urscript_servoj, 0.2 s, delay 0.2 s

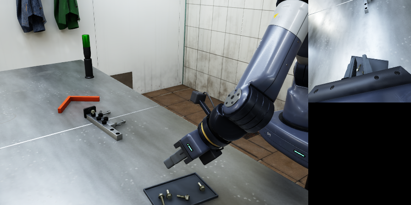R joints -25 45 88 -55 53 -54, 565 71 843, 38 -55 -75, -88 -46 -11, 20. Torso joints 430. Base. Camera 814 557 1218, -35 -85 -39, -92 38 0
servoj([-0.4286, 0.7902, 1.5370, -0.9564, 0.9268, -0.9424])
rq_move(210)
set_torso([0.430])
set_base([0.000, 0.000, 0.0000])

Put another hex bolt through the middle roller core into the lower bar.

servoj([-0.5627, 0.8879, 1.5496, -1.1002, 0.9408, -0.9003])
set_base([0.000, 0.000, 0.0001])
